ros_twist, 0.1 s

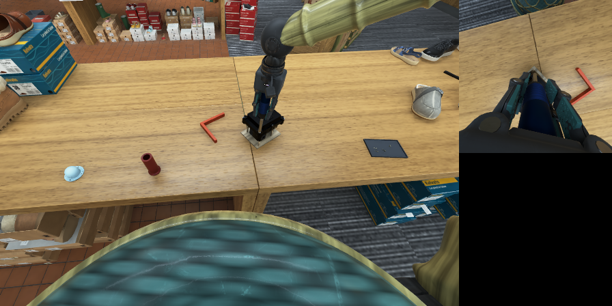R 636 -85 212, 1 1 -100, 36 93 2, 32. Base. Camera 121 4 655, 59 3 -81, 5 -100 0

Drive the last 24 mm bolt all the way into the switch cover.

twist: {linear: {x: -0.001, y: -0.003, z: -0.007}, angular: {x: 0.00, y: 0.00, z: 0.00}}
gripper: {position: 0.000}
cmd_vel: {linear: {x: 0.000, y: 0.000}, angular: {z: 0.00}}
